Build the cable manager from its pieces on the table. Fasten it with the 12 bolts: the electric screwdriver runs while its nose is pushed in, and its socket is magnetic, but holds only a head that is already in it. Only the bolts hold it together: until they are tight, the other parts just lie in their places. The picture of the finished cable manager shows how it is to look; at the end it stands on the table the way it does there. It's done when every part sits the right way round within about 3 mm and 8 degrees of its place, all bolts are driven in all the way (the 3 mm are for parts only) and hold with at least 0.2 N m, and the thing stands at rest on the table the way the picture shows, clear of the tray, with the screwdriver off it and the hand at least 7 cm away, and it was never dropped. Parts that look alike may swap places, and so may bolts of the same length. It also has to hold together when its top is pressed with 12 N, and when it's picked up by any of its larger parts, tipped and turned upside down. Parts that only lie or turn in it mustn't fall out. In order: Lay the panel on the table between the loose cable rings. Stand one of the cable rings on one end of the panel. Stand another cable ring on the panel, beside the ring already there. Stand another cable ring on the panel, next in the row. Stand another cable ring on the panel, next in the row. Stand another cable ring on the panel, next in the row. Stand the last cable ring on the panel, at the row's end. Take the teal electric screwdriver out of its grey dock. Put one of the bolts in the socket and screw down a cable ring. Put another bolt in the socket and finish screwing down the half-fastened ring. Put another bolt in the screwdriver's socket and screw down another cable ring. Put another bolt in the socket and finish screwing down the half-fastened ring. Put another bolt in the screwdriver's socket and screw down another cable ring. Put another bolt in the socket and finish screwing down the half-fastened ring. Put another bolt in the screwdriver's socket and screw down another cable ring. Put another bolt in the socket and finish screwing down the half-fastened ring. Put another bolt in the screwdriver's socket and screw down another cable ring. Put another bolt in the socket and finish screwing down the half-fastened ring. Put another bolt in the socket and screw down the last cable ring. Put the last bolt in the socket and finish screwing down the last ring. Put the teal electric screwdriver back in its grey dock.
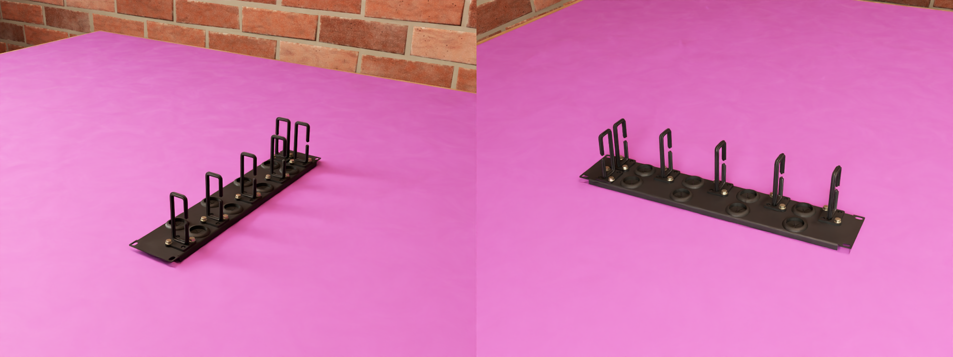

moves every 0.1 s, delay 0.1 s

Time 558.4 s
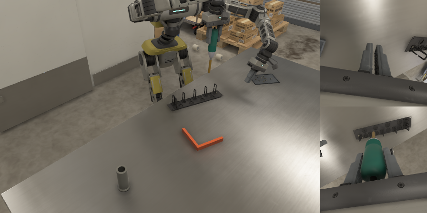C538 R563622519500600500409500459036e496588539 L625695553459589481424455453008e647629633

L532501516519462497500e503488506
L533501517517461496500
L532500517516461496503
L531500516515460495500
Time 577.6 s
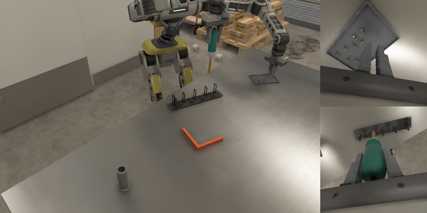C538 R562622519500600500409500459036e496588539 L664696573500600500563500423010e649621641

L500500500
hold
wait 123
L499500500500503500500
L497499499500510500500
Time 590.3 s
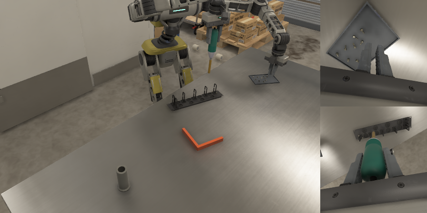C538 R563622519500600500409500459036e496588539 L664696573500600500563500422010e649621641

L494499499500520500505
L490499498500533500500
L486500498500541500500
L485499497499543500500
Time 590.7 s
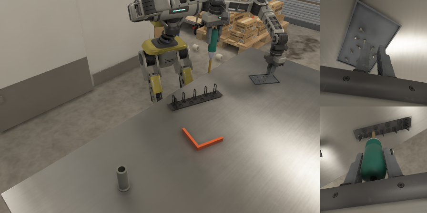C538 R563622519500600500409500459036e496588539 L661696572500600500529500404015e649621641

L486499497500540500500
L489500498500530500500
L493501498500519500503e500497498
L498501500500509500500
